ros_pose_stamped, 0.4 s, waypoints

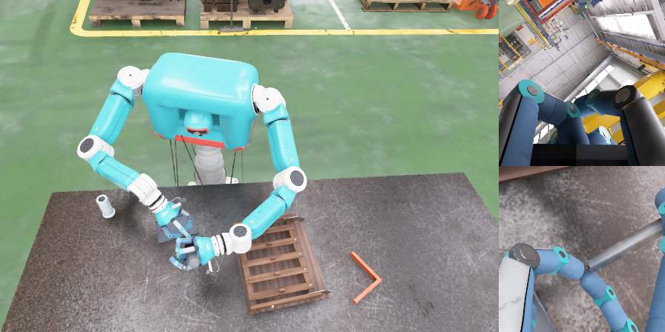R 541 74 115, 21 65 -73, 78 -56 -28, 1, tips 0 -7 111, 76 0 121, 0 7 111, -75 0 122. L 680 82 206, 50 -87 0, 85 49 -20, 0, tips 0 0 114, 6 0 77, 0 -11 77, -8 0 77. Base. Camera 1047 340 1105, -65 -8 -76, -18 98 4
right_pose: {position: {x: 0.5412, y: 0.0740, z: 0.1146}, orientation: {x: -0.848, y: -0.380, z: -0.248, w: 0.274}}
right_gripper: {position: 0.0014}
right_thumb: {thumb_x: 0.0000, thumb_y: -0.0074, thumb_z: 0.1112}
right_index: {index_x: 0.0758, index_y: 0.0000, index_z: 0.1213}
right_middle: {middle_x: 0.0000, middle_y: 0.0074, middle_z: 0.1113}
right_ring: {ring_x: -0.0753, ring_y: 0.0000, ring_z: 0.1219}
left_pose: {position: {x: 0.6798, y: 0.0821, z: 0.2058}, orientation: {x: 0.292, y: 0.644, z: -0.413, w: 0.574}}
left_gripper: {position: 0.0000}
left_thumb: {thumb_x: 0.0000, thumb_y: -0.0003, thumb_z: 0.1136}
left_index: {index_x: 0.0059, index_y: 0.0000, index_z: 0.0774}
left_middle: {middle_x: 0.0000, middle_y: -0.0105, middle_z: 0.0769}
left_ring: {ring_x: -0.0077, ring_y: 0.0000, ring_z: 0.0770}
base: {forward: 0.0000, left: 0.0000, turn_left: 0.000}

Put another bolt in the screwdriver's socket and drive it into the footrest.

right_pose: {position: {x: 0.5381, y: 0.0704, z: 0.1148}, orientation: {x: -0.848, y: -0.380, z: -0.247, w: 0.274}}
right_gripper: {position: 0.0056}
right_thumb: {thumb_x: 0.0000, thumb_y: -0.0097, thumb_z: 0.1113}
right_index: {index_x: 0.0768, index_y: 0.0000, index_z: 0.1203}
right_middle: {middle_x: 0.0000, middle_y: 0.0094, middle_z: 0.1115}
right_ring: {ring_x: -0.0766, ring_y: 0.0000, ring_z: 0.1215}
left_pose: {position: {x: 0.6822, y: 0.0850, z: 0.2093}, orientation: {x: 0.291, y: 0.647, z: -0.412, w: 0.572}}
left_gripper: {position: 0.0002}
left_thumb: {thumb_x: 0.0010, thumb_y: 0.0004, thumb_z: 0.1135}
left_index: {index_x: 0.0210, index_y: -0.0010, index_z: 0.0174}
left_middle: {middle_x: 0.0030, middle_y: -0.0225, middle_z: 0.0169}
left_ring: {ring_x: -0.0217, ring_y: -0.0030, ring_z: 0.0170}
base: {forward: -0.0001, left: 0.0000, turn_left: 0.000}
